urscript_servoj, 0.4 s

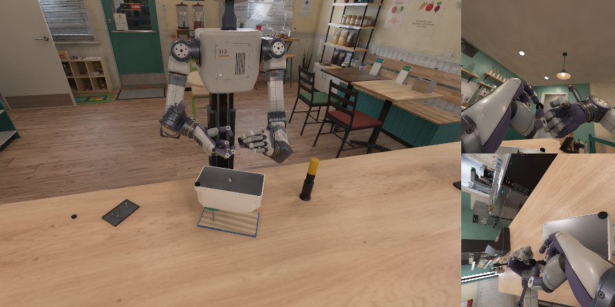R joints 18 14 0 108 66 -76 75, 556 -98 307, 0 100 -4, 82 -2 -58, 19, tips 17 23 106, 17 71 108, 6 44 74, -10 40 66, -22 39 59. L joints 22 1 -23 76 136 -49 -70, 560 -86 307, 1 -100 3, -57 -3 -82, 4, tips 19 -33 106, 18 -59 108, 7 -44 66, -10 -41 59, -21 -41 53. Torso joints 764. Base. Camera 1192 -284 687, -81 22 -55, 25 97 2
servoj([0.3074, 0.2439, 0.0086, 1.8796, 1.1537, -1.3300, 1.3169]) # right
rq_move(204) # right
set_thumb([0.017, 0.023, 0.106]) # right
set_index([0.017, 0.071, 0.108]) # right
set_middle([0.006, 0.044, 0.074]) # right
set_ring([-0.010, 0.040, 0.066]) # right
set_little([-0.022, 0.039, 0.059]) # right
servoj([0.3809, 0.0117, -0.3951, 1.3215, 2.3774, -0.8472, -1.2293]) # left
rq_move(244) # left
set_thumb([0.019, -0.033, 0.106]) # left
set_index([0.018, -0.059, 0.108]) # left
set_middle([0.007, -0.044, 0.066]) # left
set_ring([-0.010, -0.041, 0.059]) # left
set_little([-0.021, -0.041, 0.053]) # left
set_torso([0.764])
set_base([0.000, 0.000, 0.0000])

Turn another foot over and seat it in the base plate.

servoj([0.3335, 0.2375, -0.0352, 1.8722, 1.1287, -1.3444, 1.3230]) # right
rq_move(205) # right
set_index([0.016, 0.071, 0.107]) # right
set_middle([0.006, 0.044, 0.073]) # right
rq_move(253) # left
set_thumb([0.018, -0.035, 0.105]) # left
set_index([0.019, -0.056, 0.106]) # left
